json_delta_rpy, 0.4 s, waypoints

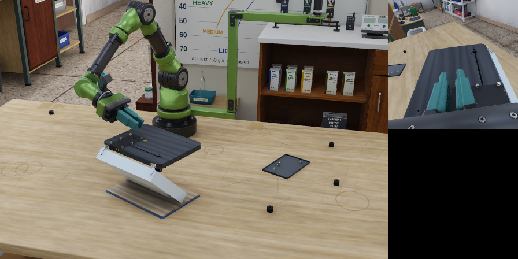R 444 24 216, 33 88 -34, 94 -34 1, 14. Camera 1824 575 840, -88 -24 -40, -26 97 -1

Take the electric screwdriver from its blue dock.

{"arm": {"position": {"x": -114.2, "y": -76.4, "z": 50.6}, "rotation": {"roll": -16.7, "pitch": 4.8, "yaw": -0.1}, "grip": 0.63}}
